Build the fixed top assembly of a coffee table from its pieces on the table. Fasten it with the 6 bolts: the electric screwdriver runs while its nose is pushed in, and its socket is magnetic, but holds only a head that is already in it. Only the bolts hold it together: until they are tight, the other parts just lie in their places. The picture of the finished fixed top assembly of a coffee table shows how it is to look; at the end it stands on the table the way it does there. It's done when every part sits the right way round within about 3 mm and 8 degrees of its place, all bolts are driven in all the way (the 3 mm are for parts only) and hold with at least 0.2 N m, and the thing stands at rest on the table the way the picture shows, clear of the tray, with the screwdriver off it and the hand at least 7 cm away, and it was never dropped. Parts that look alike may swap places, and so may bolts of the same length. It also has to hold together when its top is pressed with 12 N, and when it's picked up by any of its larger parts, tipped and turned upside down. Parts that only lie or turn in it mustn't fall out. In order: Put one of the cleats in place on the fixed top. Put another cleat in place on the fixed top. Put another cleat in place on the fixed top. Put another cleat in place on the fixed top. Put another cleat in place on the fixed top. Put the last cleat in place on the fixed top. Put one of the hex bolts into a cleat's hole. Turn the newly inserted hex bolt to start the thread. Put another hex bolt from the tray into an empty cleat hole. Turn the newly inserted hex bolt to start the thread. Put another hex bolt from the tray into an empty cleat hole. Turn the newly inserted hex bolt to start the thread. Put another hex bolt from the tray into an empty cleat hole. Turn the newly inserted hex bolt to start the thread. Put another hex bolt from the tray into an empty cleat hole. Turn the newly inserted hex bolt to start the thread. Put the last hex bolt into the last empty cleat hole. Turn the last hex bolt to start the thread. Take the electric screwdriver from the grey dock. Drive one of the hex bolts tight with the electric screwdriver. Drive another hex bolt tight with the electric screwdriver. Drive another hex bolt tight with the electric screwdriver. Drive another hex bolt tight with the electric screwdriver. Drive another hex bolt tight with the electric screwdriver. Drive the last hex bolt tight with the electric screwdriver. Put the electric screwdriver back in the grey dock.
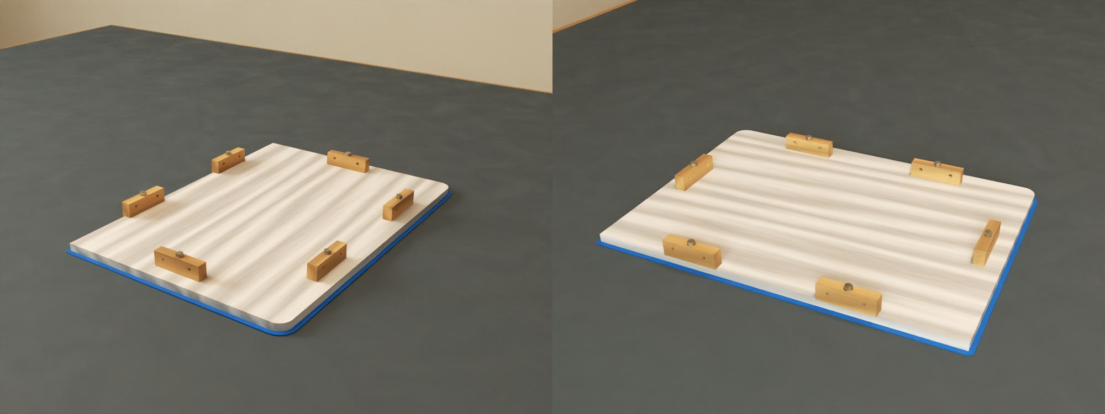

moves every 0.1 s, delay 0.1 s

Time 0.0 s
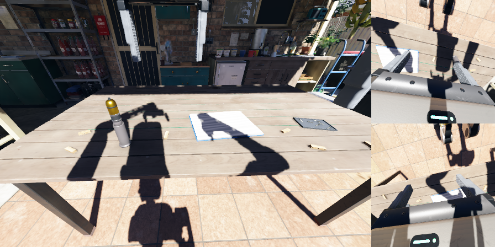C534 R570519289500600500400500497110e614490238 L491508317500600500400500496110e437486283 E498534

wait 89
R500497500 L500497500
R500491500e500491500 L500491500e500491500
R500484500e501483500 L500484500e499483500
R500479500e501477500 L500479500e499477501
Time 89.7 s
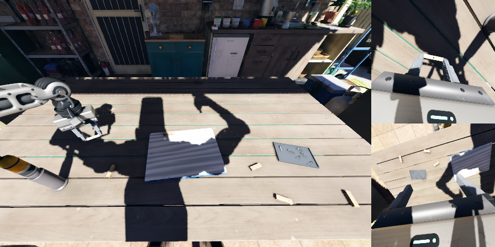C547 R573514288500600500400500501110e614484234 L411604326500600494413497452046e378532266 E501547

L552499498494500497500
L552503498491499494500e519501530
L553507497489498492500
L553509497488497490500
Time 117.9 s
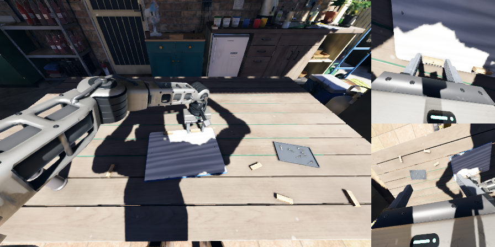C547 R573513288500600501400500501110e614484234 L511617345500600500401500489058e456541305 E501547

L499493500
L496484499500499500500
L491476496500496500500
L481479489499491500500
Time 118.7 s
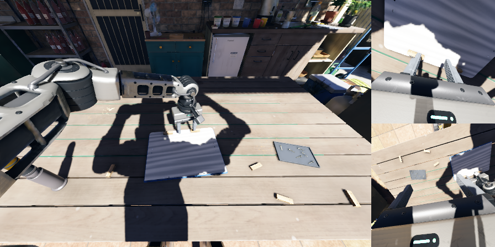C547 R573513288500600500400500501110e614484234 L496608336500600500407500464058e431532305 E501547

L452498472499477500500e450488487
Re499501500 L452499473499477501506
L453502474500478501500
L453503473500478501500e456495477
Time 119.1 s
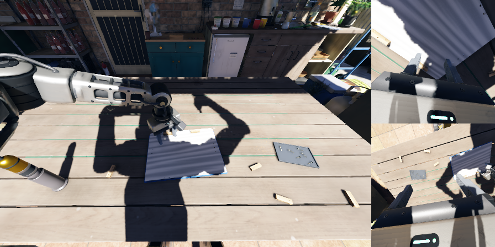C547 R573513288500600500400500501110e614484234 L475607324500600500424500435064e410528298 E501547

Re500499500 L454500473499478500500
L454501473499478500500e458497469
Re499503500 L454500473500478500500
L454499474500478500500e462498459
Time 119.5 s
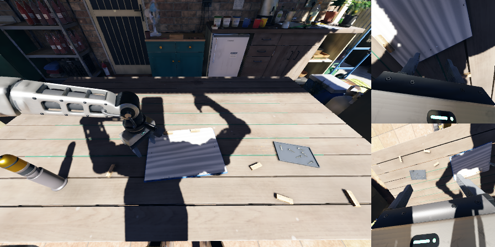C547 R573514288500600500400500501110e614485234 L455609312500600500450500414064e391529283 E501547

Re498503500 L453502473499478501500
L456502475499479501500
L459506476500480500500
L468508481500485500500
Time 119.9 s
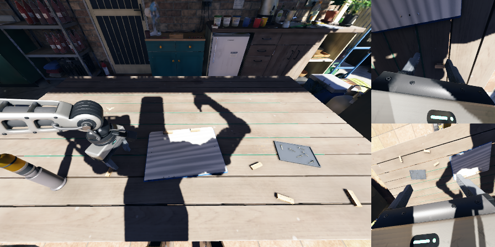C547 R573513288500600501400500501110e614483234 L433609299500600500484500401064e377528263 E501547

L481505489500491501500
L491503495499496501500
hold
hold
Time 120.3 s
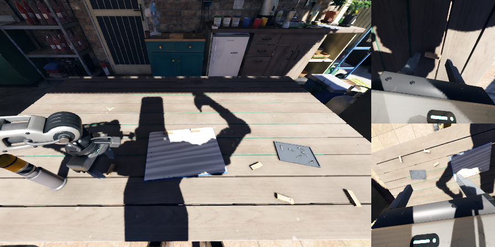C547 R573513288500600500400500501110e614483234 L428610296500600500493500400064e374529257 E501547

hold
hold
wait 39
L499501500
L498502501
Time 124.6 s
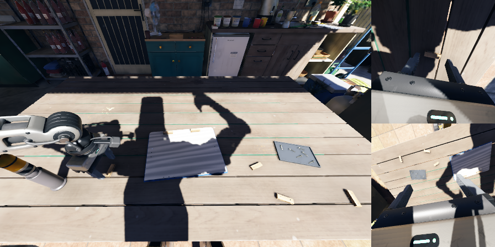C547 R573513288500600500400500501110e614483234 L428610296500600499493499400064e374529257 E501547

L498502501500501500500
hold
hold
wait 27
L500502501
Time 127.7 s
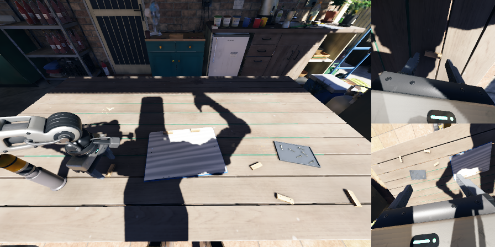C547 R573513288500600500400500501110e614483234 L428611296500600499492499400064e374529257 E501547

L500505500
L500509500
L500514500
L501515500
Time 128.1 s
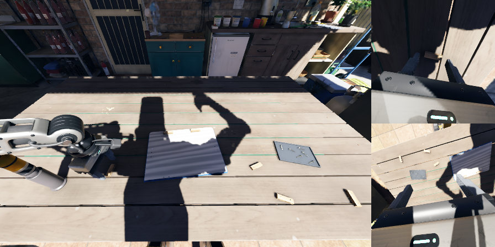C547 R573513288500600501400500501110e614483234 L428615296500600499492499400064e375530258 E501547

L501511500
L500506500500499500500
L500504500
L500503500
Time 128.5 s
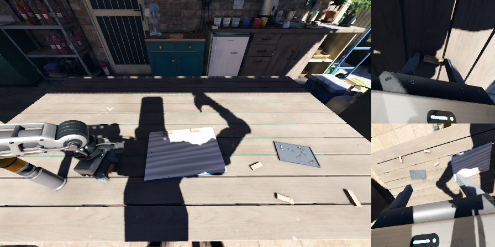C547 R573513288500600501400500501110e614483234 L428618296500600499492499400064e375531260 E501547

L500503500
L500502500500500500488
L500503500
hold
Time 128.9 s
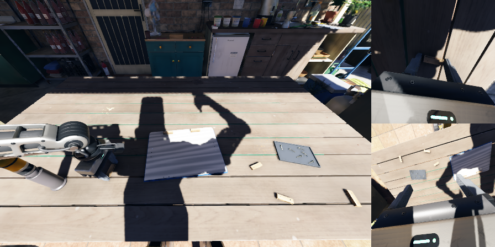C547 R573513288500600501400500501110e614483234 L428619297500600500492500400052e375531260 E501547

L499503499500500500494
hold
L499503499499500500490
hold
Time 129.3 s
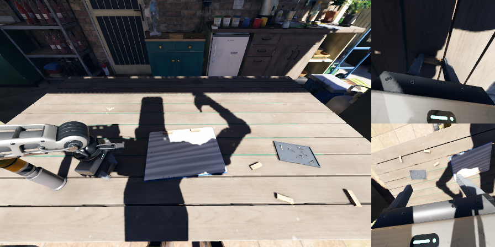C547 R573513288500600501400500501110e614483234 L428619297500600500492500400046e375531260 E501547

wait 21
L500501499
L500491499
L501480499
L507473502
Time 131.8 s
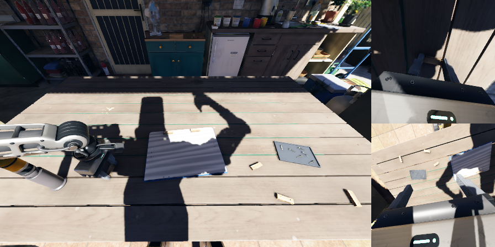C547 R573512288500600500400500501110e614483234 L428614296500600499492499400046e375530258 E501547

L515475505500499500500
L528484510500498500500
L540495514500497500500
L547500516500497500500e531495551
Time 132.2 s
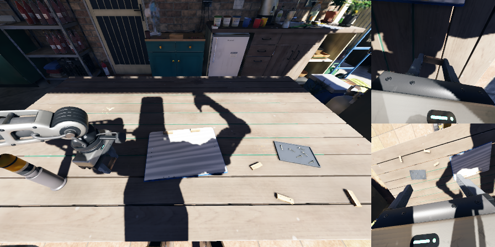C547 R573512288500600501400500501110e614483234 L439607301500600499495499400046e380528269 E501547

L549501516500497500500
L550500517500497500500
L552500517500497499500
L553500518501496499500
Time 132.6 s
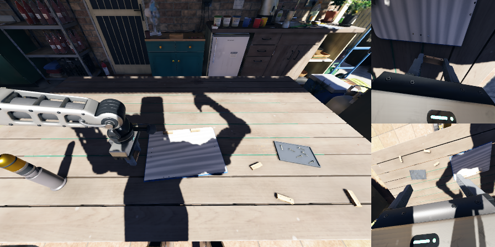C547 R573512288500600501400500501110e614483234 L458607307499600499499499400046e397528289 E501547

L553500518501496499500e547502532
L552499517500497499500
L551500516500497500500
L550500516501497500500
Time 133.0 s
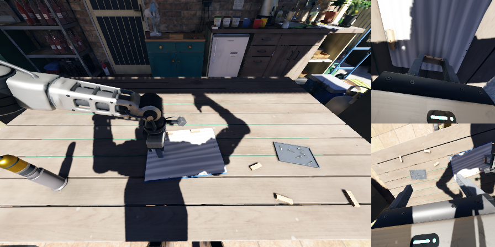C547 R573514288500600501400500501110e614484234 L484609316499600499505499400046e418531302 E501547

L549500517501497499500
L547503516500497499500
L544508514500497500500
L531515510501498500500
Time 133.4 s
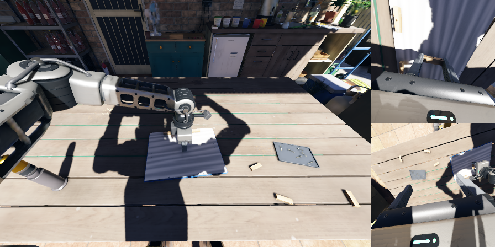C547 R573514288500600500400500501110e614484234 L503610322500600499510499400046e439535306 E501547

L518519507
L507516504
L501511502
L498507501
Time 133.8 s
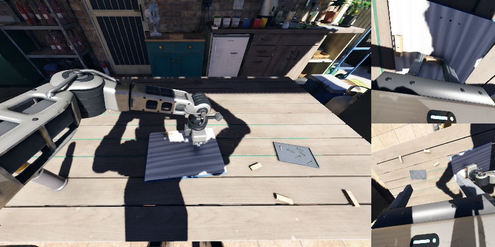C547 R573514288500600500400500501110e614484234 L510616324500600500511500401046e445539306 E501547

L498504500
L499502500
hold
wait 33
L500502500500499500518
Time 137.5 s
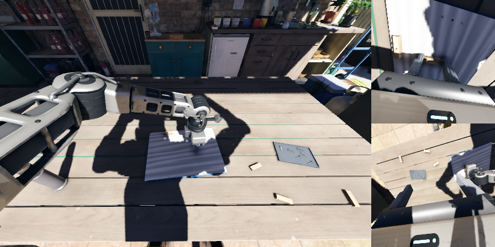C547 R573514288500600501400500501110e614484234 L510618325500600500511500401046e444539306 E501547

hold
hold
hold
L500501500
L500500500500500498500
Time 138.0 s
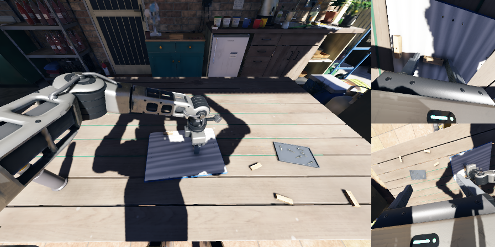C547 R573514288500600501400500501110e614484234 L510618325500600500512500401064e444540306 E501547

L500499500500500495500
L499497500501501487500
L499494500503501478500
L499492501503500471500
